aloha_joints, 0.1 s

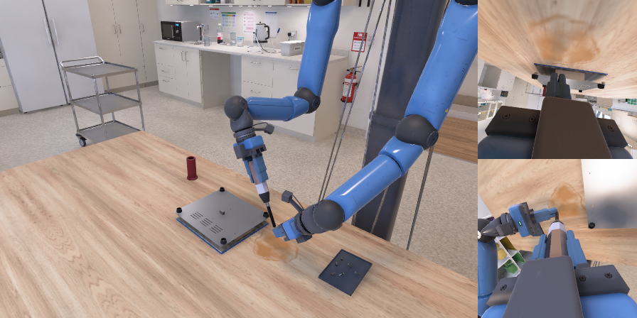R joints 1 2 100 30 -101 5, 449 -113 212, 0 49 -87, -1 -87 -49, 33. L joints -11 11 55 51 -66 78, 449 -17 65, -1 -72 -69, 100 -1 0, 2. Torso joints 832. Base. Camera 1034 516 694, -56 -70 -44, -78 63 0
[-0.189, 0.186, 0.951, 0.896, -1.147, 1.359, 0.02, 0.021, 0.038, 1.748, 0.528, -1.770, 0.095, 0.35, 0.832, 0.000, 0.000, 0.000]

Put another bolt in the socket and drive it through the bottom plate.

[-0.183, 0.192, 0.939, 0.908, -1.154, 1.351, 0.00, 0.021, 0.030, 1.740, 0.536, -1.749, 0.084, 0.24, 0.832, 0.000, 0.000, 0.000]
